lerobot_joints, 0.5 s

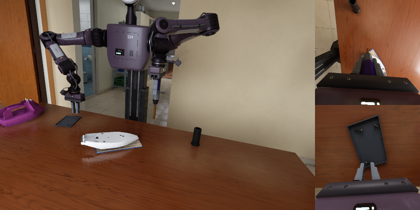R joints 77 65 -114 122 -61 -24 -41, 309 -249 49, 0 0 -100, 7 -100 0, 17. L joints 137 61 -134 120 -79 18 52, 407 293 282, 0 0 -100, 100 -1 0, 29. Torso joints 763. Base. Camera 1191 495 493, -92 -22 -32, -26 96 8
{"right_j1.pos": 76.5, "right_j2.pos": 64.6, "right_j3.pos": -113.9, "right_j4.pos": 122.5, "right_j5.pos": -61.3, "right_j6.pos": -23.5, "right_j7.pos": -40.8, "right_grip.pos": 16, "left_j1.pos": 137.3, "left_j2.pos": 61.2, "left_j3.pos": -133.8, "left_j4.pos": 120.4, "left_j5.pos": -78.6, "left_j6.pos": 17.6, "left_j7.pos": 51.8, "left_grip.pos": 26, "t1.pos": 762.8, "forward.pos": 0.0, "left.pos": 0.0, "turn_left.pos": 0.0}

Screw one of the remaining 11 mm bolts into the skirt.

{"right_j1.pos": 74.6, "right_j2.pos": 63.9, "right_j3.pos": -114.7, "right_j4.pos": 120.9, "right_j5.pos": -58.9, "right_j6.pos": -25.1, "right_j7.pos": -41.4, "right_grip.pos": 16, "left_j1.pos": 137.4, "left_j2.pos": 61.1, "left_j3.pos": -133.7, "left_j4.pos": 120.4, "left_j5.pos": -78.8, "left_j6.pos": 17.7, "left_j7.pos": 51.9, "left_grip.pos": 0, "t1.pos": 762.9, "forward.pos": 0.0, "left.pos": -0.1, "turn_left.pos": 0.0}
